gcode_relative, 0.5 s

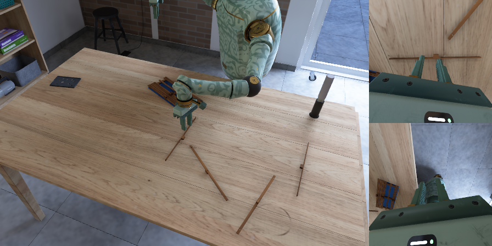R 490 -320 267, 1 0 -100, -45 -89 0, 27. L 557 458 73, -4 8 -100, 85 52 1, 30. Base. Camera 863 1333 948, -23 -69 -68, -95 32 1

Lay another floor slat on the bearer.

T2 G91 G1 X10.7 Y11.5 Z-12.9 A-4.3 B-1.9 C12.5 S31.8
